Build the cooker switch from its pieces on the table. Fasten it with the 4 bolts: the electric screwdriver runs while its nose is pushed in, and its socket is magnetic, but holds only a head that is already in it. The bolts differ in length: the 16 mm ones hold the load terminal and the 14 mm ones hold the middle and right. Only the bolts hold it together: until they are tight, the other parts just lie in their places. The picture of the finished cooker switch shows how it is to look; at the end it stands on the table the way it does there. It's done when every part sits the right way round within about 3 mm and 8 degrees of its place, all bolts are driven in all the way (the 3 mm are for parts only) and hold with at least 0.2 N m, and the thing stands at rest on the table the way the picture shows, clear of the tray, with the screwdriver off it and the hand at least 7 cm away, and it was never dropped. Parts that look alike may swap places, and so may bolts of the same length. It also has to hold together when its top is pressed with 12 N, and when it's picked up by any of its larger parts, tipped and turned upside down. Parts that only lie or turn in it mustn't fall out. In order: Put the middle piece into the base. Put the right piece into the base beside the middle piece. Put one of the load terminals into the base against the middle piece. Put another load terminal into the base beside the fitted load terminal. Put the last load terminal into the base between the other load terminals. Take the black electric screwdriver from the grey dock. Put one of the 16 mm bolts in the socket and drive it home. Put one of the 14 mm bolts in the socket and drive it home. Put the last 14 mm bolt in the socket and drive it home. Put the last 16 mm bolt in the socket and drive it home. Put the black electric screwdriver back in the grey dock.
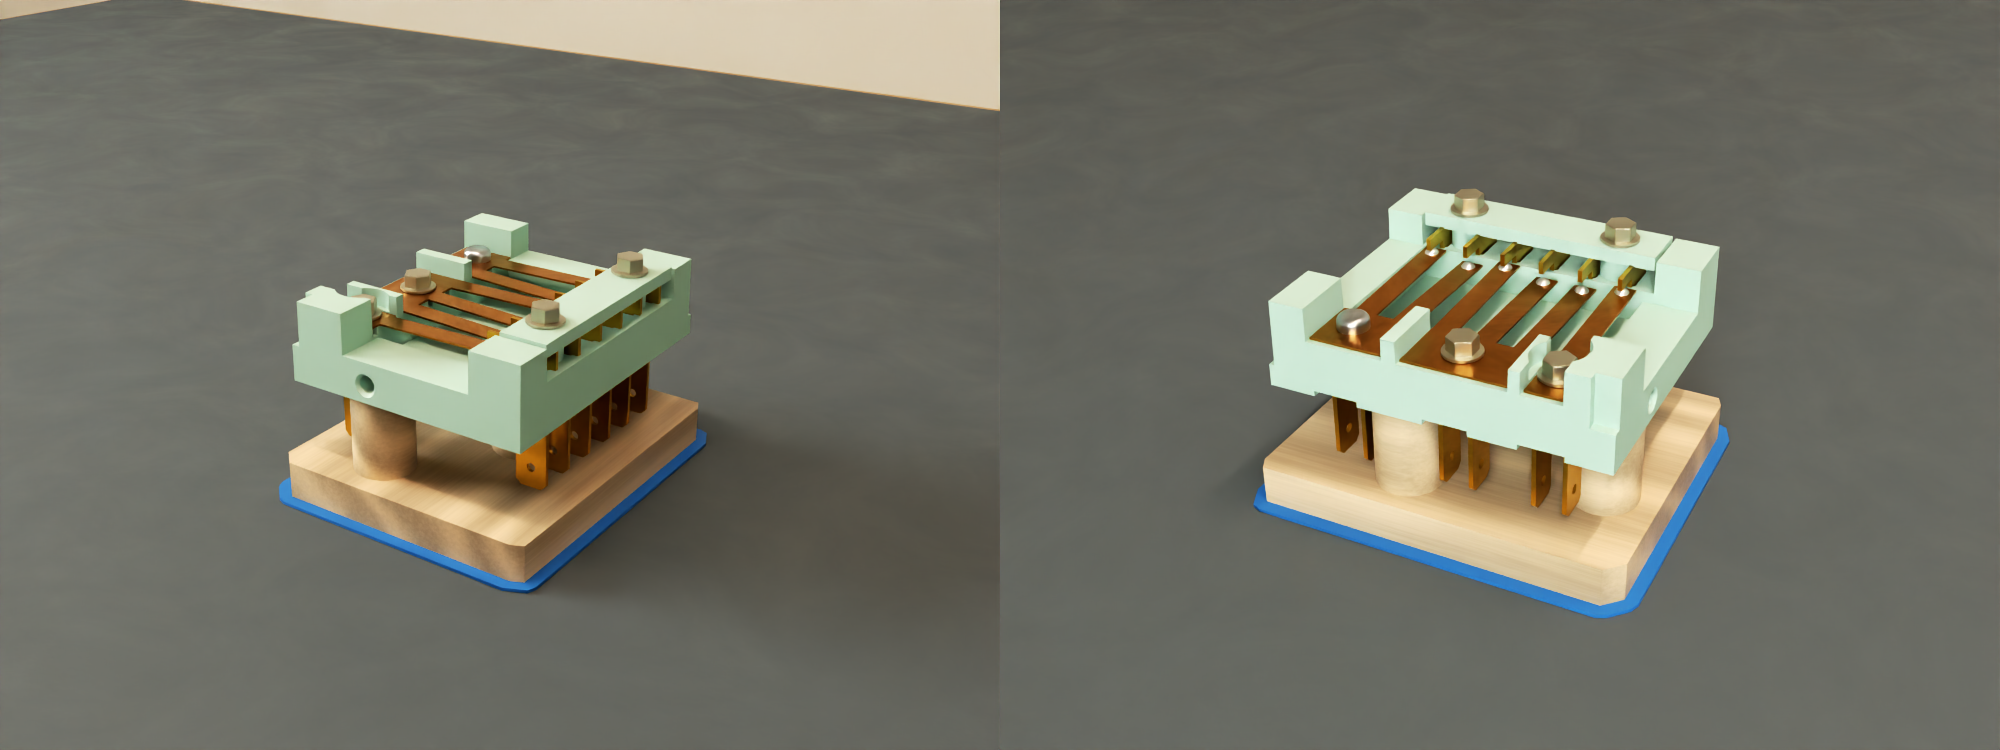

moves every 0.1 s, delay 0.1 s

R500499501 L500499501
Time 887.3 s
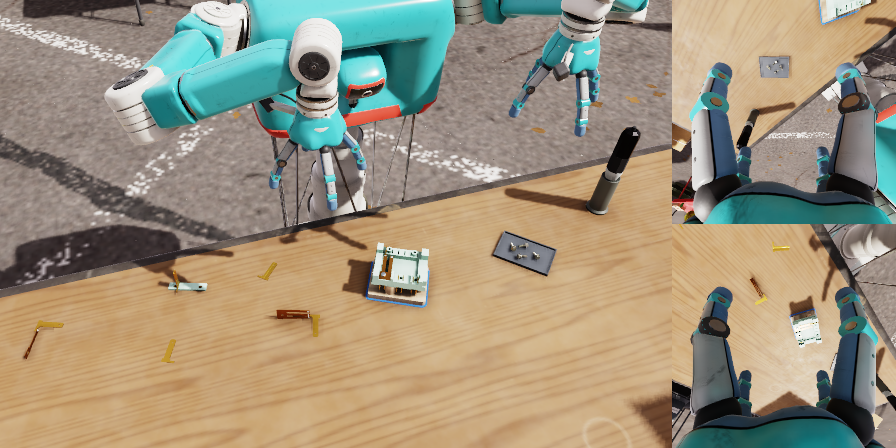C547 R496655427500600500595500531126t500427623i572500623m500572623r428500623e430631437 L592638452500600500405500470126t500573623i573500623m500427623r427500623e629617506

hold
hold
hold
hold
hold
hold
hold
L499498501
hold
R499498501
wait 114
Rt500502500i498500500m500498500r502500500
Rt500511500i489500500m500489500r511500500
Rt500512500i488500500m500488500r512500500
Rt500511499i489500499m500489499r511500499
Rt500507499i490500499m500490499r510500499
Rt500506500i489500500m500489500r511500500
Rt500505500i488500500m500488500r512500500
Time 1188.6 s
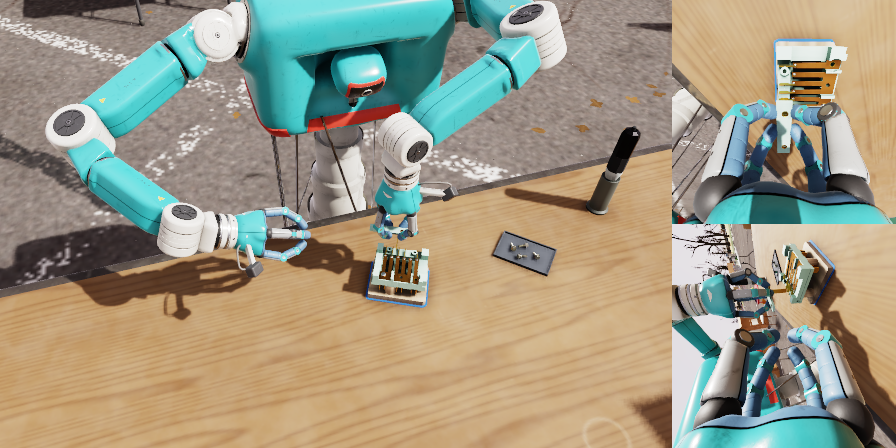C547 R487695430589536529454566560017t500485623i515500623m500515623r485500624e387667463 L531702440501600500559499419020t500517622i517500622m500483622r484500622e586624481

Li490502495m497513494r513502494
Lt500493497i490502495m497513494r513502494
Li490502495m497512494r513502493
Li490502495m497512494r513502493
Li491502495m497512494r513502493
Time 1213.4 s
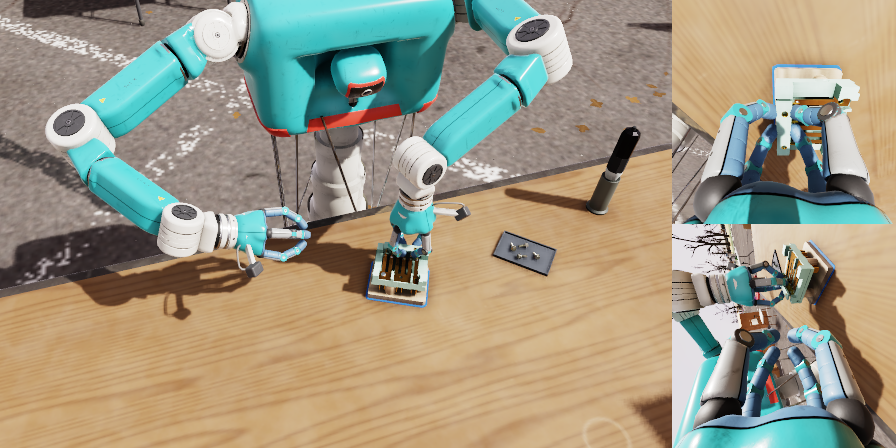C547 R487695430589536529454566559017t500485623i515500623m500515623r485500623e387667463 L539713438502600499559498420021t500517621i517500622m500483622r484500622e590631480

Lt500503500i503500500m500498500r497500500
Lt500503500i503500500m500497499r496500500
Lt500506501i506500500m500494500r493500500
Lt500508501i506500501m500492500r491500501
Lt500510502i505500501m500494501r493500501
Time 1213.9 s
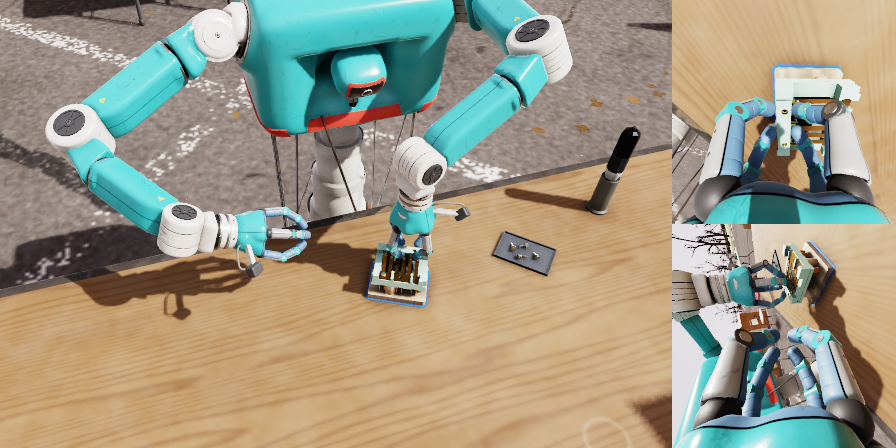C547 R487695430589536529454566559017t500485623i515500623m500515623r485500623e387667463 L539713439502600499559498420030t500521621i522500622m500478622r478500622e590631480

Lt500510502i503500501r494500501
Lt500504502i502500501r494500502
Lt500499500
Lt500497500r493500502
L499496501
L499493501r492500502
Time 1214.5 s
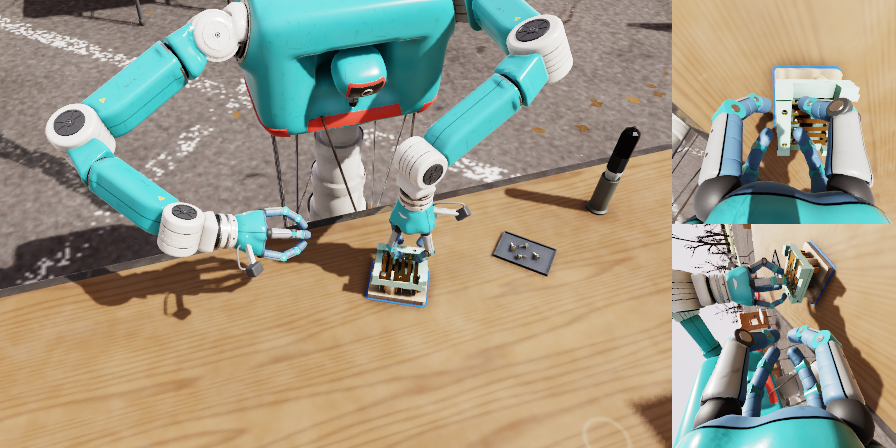C547 R487695430589536529454566559017t500485623i515500623m500515623r485500623e387667463 L539713438502600499559498420042t500529623i527500623m500473623r475500622e590630480

L499487500
L500480500r501500500
L500477501r503500499
L500477501r504500499
L500481501
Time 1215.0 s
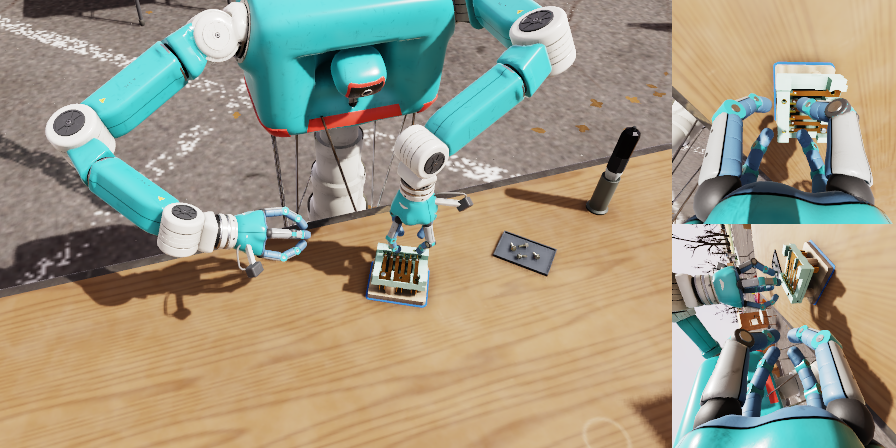C547 R487695430589536529454566560017t500485623i515500623m500515623r485500623e387667463 L539707438502600499559498420041t500527623i527500623m500473623r469500624e591626481

L500486501
L499491501
hold
hold
hold
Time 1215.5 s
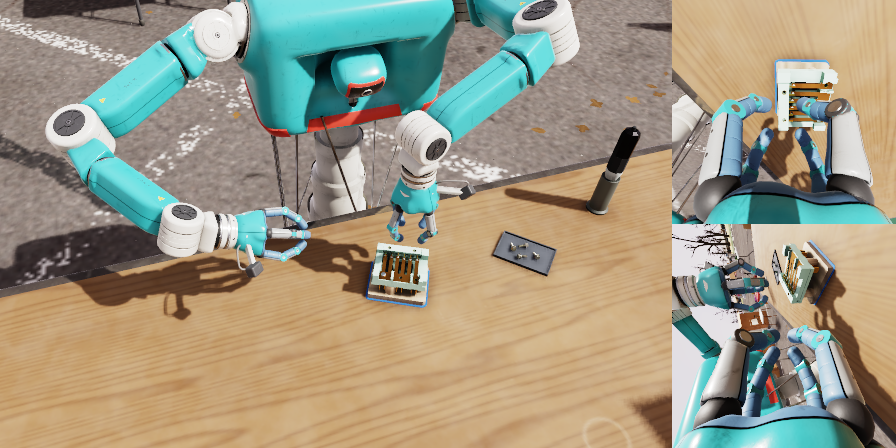C547 R487695430589536529454566560017t500485623i515500623m500515623r485500623e387667463 L539700438502600499559498420041t500527623i527500623m500473623r472500623e591623482

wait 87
R500495500 L500495501
R500489500 L501490501
R499479501 L501482501
R499468501 L500473501
R500458501 L500465501
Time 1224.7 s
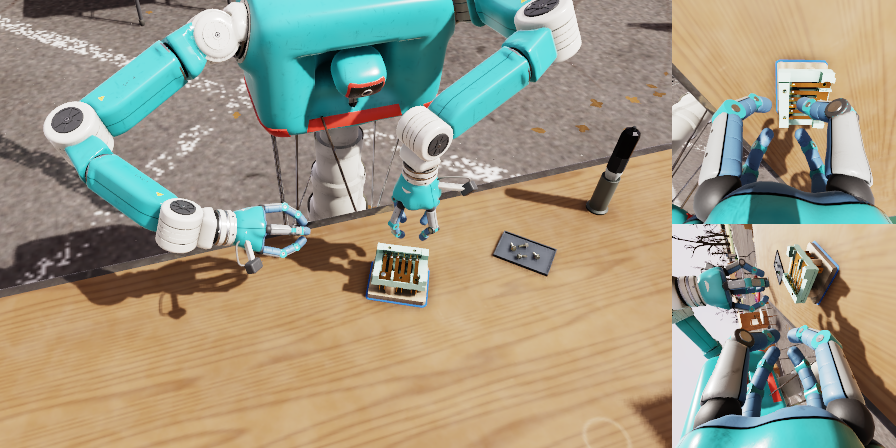C547 R487692429589536529454566560017t500485623i515500623m500515623r485500623e386664463 L539698439502600499560498420041t500527623i527500623m500473623r472500623e592621483

R500451501e496473497 L502459502
R499450501 L506457504
R498455501 L511460508
R498464501 L518466513
R499474501 L524470517
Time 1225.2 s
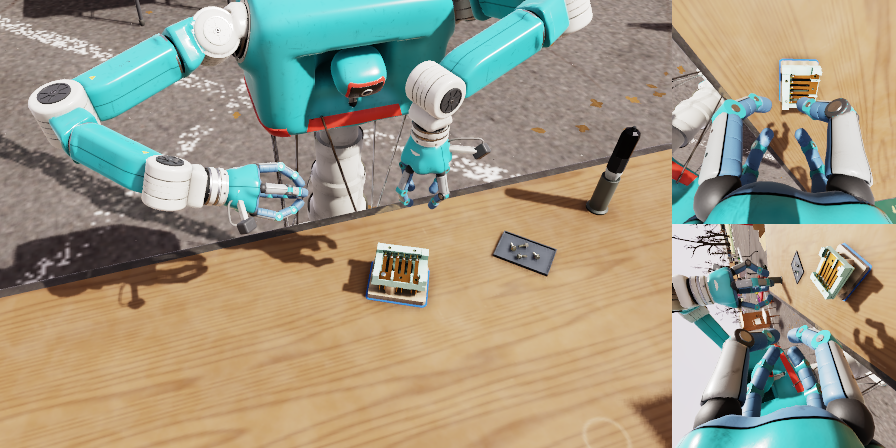C547 R486667429589536529454566559017t500485623i515500623m500515623r485500623e385652462 L542676440502600499560498420041t500527623i527500623m500473623r472500623e595610487

R500485501 L528475518
R500493502 L529479517
R500497501 L525484514
L517489511
L509493507
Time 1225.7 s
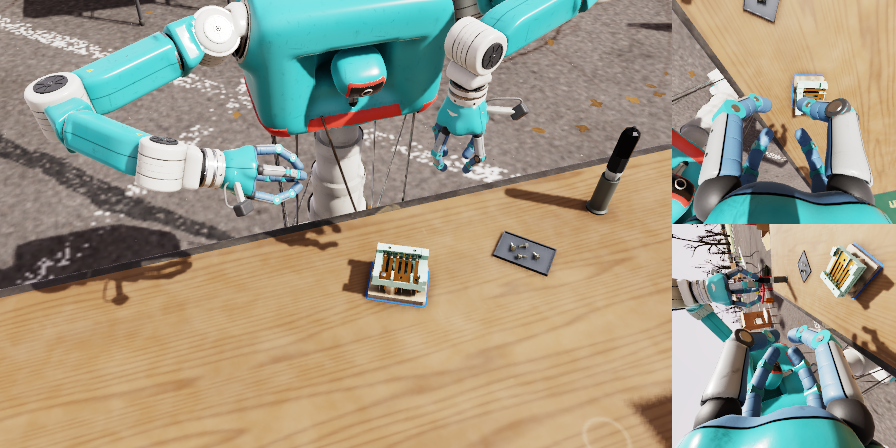C547 R486660430589536529454566559017t500485623i515500623m500515623r485500623e384649461 L556664449502600499560498420041t500527623i527500623m500473623r472500623e609603497

L504496503
hold
hold
hold
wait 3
B499500501
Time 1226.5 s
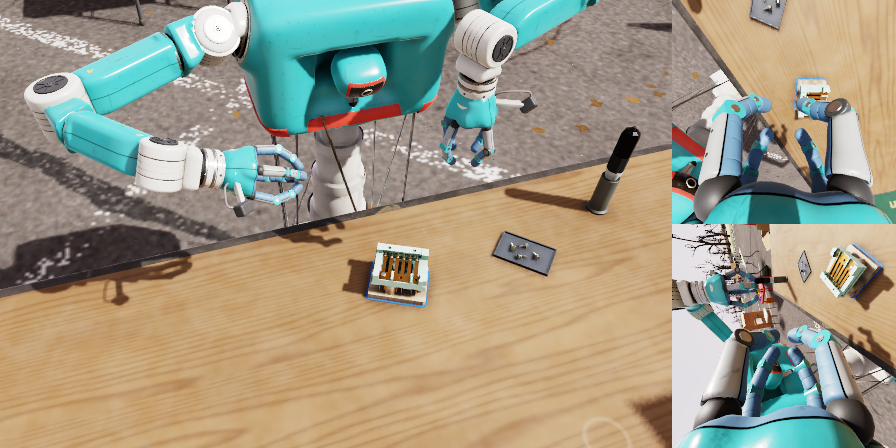C547 R486660430589536529454566559017t500485623i515500623m500515623r485500623e385649461 L559663450502600499559498420041t500527623i527500623m500473623r472500623e612603499

R502498501 L501498502 B493500507
R507498500499498500500 L505498505499498500500 B483500519
R514497502499496500500 L511497510499496500500 B471499532
R520497502500495500500 L516498513500495500500 B460500543
R523498502500495500500 L518498515500495500500 B452500552
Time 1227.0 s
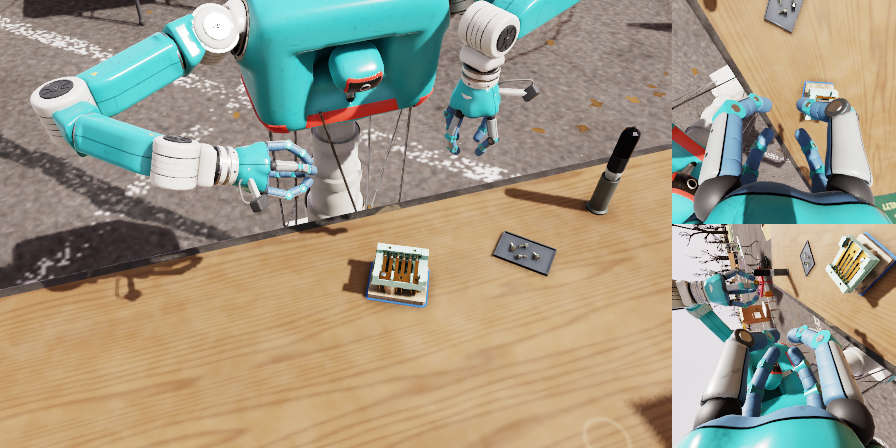C547 R492660435586536536449566556017t500485623i515500623m500515623r485500623e389650460 L563663461502600499565498424041t500527623i527500623m500473623r472500623e613602513

R522499502500495500500 L518498514500495499500 B445500565
R524498503500495500500 L518499515500495500500 B440501574
R522499504499496500500 L516499515500496500500 B436501581
R519498505499497500500 L513498514500496500500 B435501589
R516498506500497500500 L510498513500497500500 B437502591
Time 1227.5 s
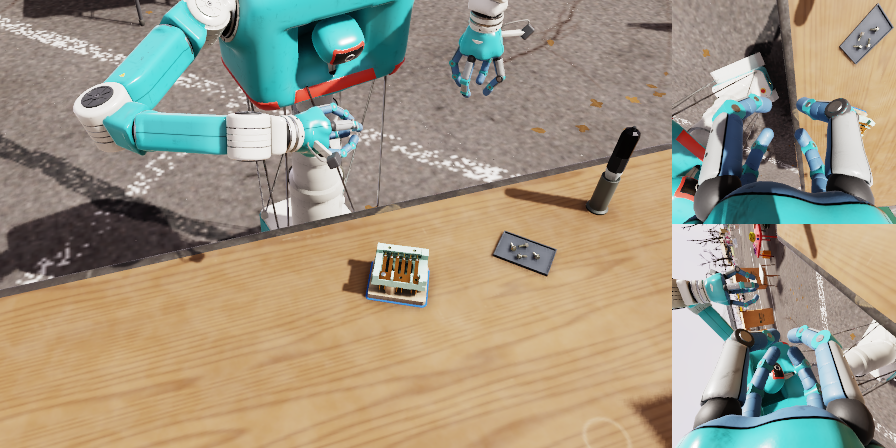C547 R511660465573536558436566540017t500485623i515500623m500515623r485500623e406653461 L572663509502600500583498445041t500527623i527500623m500473623r472500623e610602569

R510498504 L506498508500498500500 B441503589
R503500500 B447504586
R496499498500501500500 L498499497500501499500 B456505577
R490499494500502500500 L495499490500502499500 B465507567
R486499492500504500500 L493499485500503500500 B477508556
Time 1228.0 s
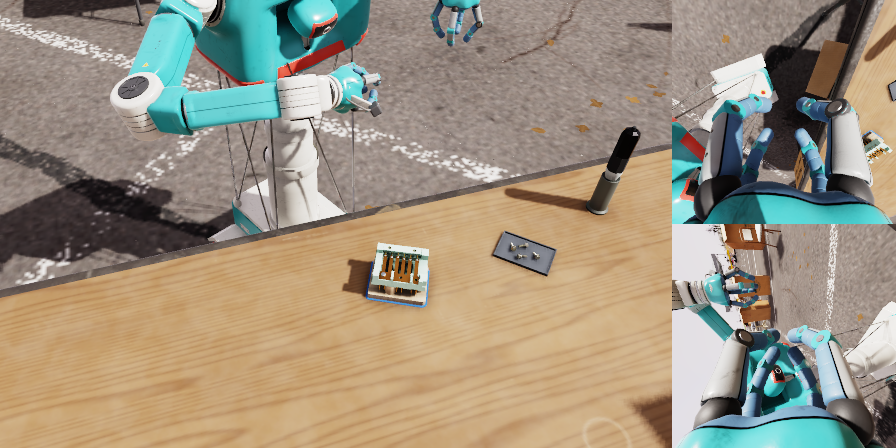C547 R518660498558536573429566524017t500485623i515500623m500515623r485500623e417654470 L567663555503600500594497466041t500527623i527500623m500473623r472500623e591602622

R483499491500505500500 L491499483501505500500 B489509545
R483499490500504500500 L493500482501505500500 B500509535
R483499491500504500500 L493499483500504500500e493498484 B513510529
R487500492500503500500 L495499486500504501500 B526511525
R492500494501503501500 L498500489500503501500 B537510519
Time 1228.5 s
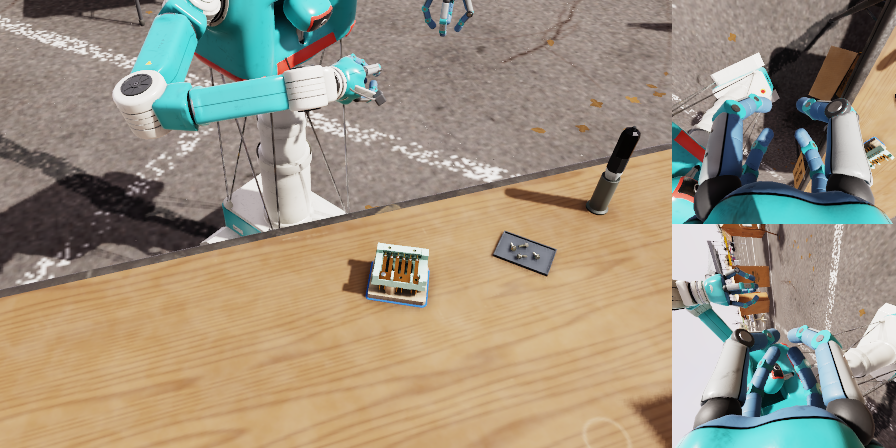C547 R521659504553536577428566519017t500485623i515500623m500515623r485500623e422652467 L566663564503600501596497472041t500527623i527500623m500473623r472500623e582602634

R494499494501502500500 L498500491500502500500 B546510523
R499499498500500500500 L499498498 B553511532
R507499504500498500500 L503498506500498500500 B560512538
R510499506500497500500 L505500509500497501500 B564513544
R508499506 L503499509500498500500 B567513546
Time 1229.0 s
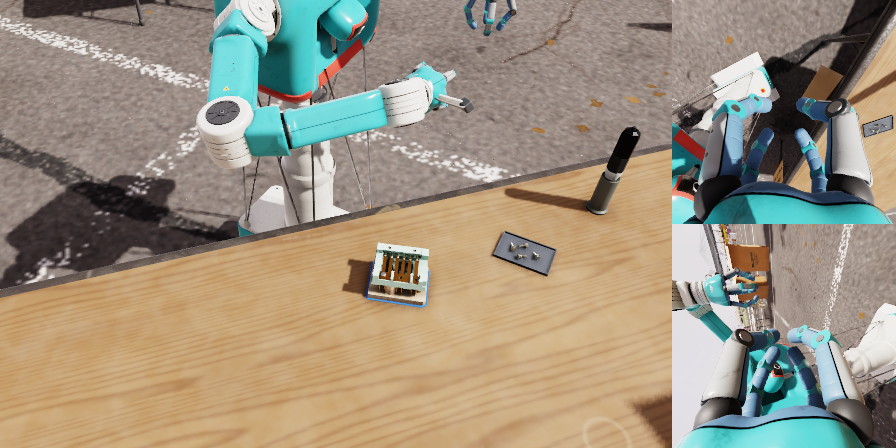C547 R558660499540536585425566507017t500485623i515500623m500515623r485500623e466652446 L592663566503600501599497488041t500527623i527500623m500473623r472500623e596602637

R505498505500498500500 L500498507500498500500 B566514544
R501498503500499500500 L500498503500499500500 B563515540
R498499501500501500500e497495499 L500499500500501500500 B558517534
R495498498500502500500 L500499496500502500500 B550517525
R491497495499503500500 L499498493500503500500 B541519516
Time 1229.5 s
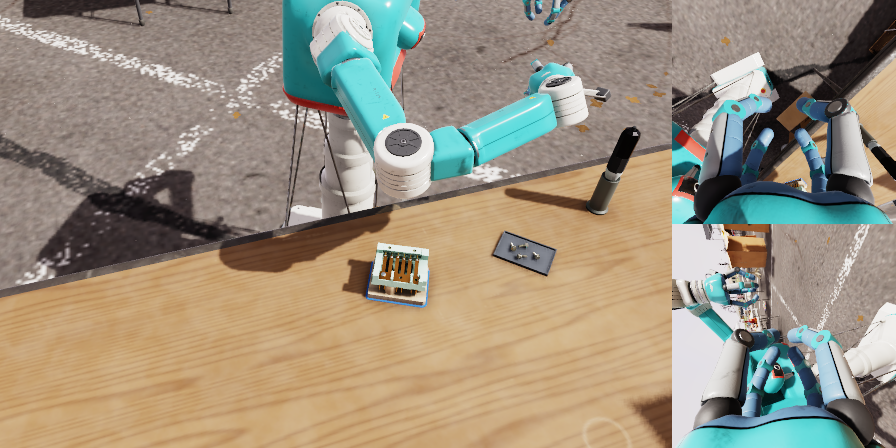C547 R611660506516536592426566488017t500485623i515500623m500515623r485500623e535652432 L627663580502600502599498514041t500527623i527500623m500473623r472500623e612602650

R488498493499504499500 L498497491500504500500 B530520506
R486498491500505499500 L498497488500505499500 B518521494
R486497488500505500500 L498497486500505499500
R486497487500504500500 L498497485500504499500
R491498492 L498498491500502500500
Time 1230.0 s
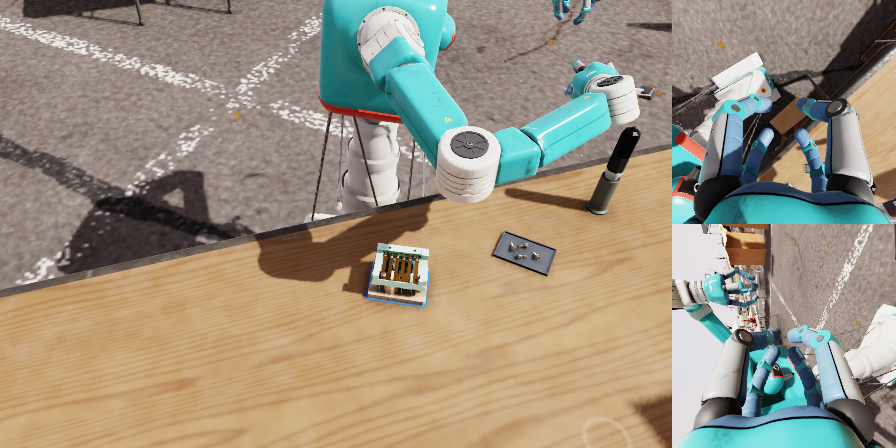C547 R625660504517537592426566487017t500485623i515500623m500515623r485500623e549649426 L642663577502600502599498513041t500527623i527500623m500473623r472500623e622602647

R502499503 L500499504500499500500
R507499508500498500500 L501500509
R503499505 L499499506
R500498502 L497498503500499500500
hold
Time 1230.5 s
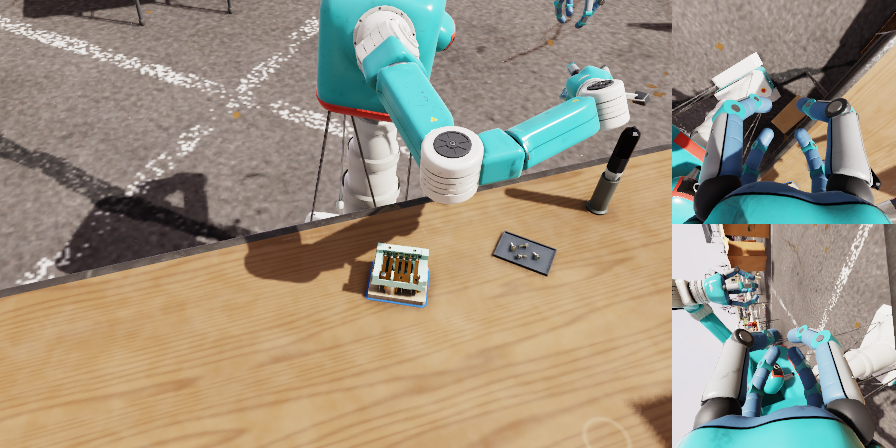C547 R623660503519536591426566489017t500485623i515500623m500515623r485500623e547649426 L641663575502600502599498511041t500527623i527500623m500473623r472500623e624602645

R501499502500499500500 L500499502
hold
R499498500500501500500 L499498500 B500500500
hold
R499498499500500500500
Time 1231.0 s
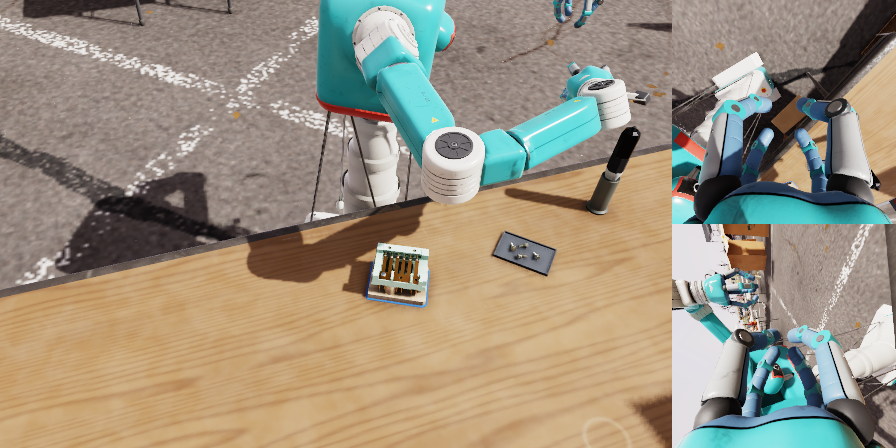C547 R624660503519536591426566489017t500485623i515500623m500515623r485500623e548649426 L641663576502600502599498512041t500527623i527500623m500473623r472500623e624602645

R498498501
L498498501
R501499501
hold
hold
